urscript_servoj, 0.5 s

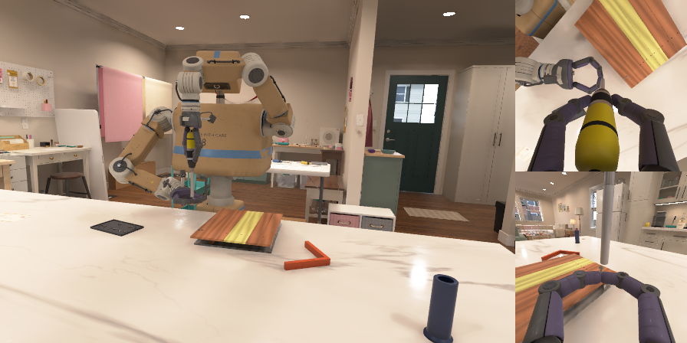R joints 44 21 -106 106 52 -22 121, 401 52 107, 71 71 -2, 71 -71 0, 0, tips 0 -7 129, 0 6 129. L joints 136 -11 -120 71 -70 54 41, 399 45 258, -3 1 -100, 62 79 -1, 25, tips 0 21 145, 0 -20 146. Torso joints 423. Base. Camera 1327 492 378, -96 -23 -16, -24 97 4
servoj([0.7617, 0.3635, -1.8498, 1.8563, 0.9044, -0.3801, 2.1164]) # right
rq_move(255) # right
set_thumb([0.000, -0.007, 0.129]) # right
set_index([0.000, 0.006, 0.129]) # right
servoj([2.3750, -0.1939, -2.0870, 1.2325, -1.2247, 0.9438, 0.7143]) # left
rq_move(205) # left
set_thumb([0.000, 0.021, 0.145]) # left
set_index([0.000, -0.020, 0.146]) # left
set_torso([0.423])
set_base([0.000, 0.000, 0.0000])

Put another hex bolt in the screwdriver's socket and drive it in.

servoj([0.7718, 0.3714, -1.8431, 1.8631, 0.8932, -0.3853, 2.1259]) # right
set_thumb([0.000, -0.005, 0.128]) # right
set_index([0.000, 0.003, 0.127]) # right
servoj([2.3752, -0.1910, -2.0812, 1.2323, -1.2307, 0.9423, 0.7259]) # left
rq_move(234) # left
set_thumb([0.000, -0.001, 0.136]) # left
set_index([0.000, 0.014, 0.128]) # left
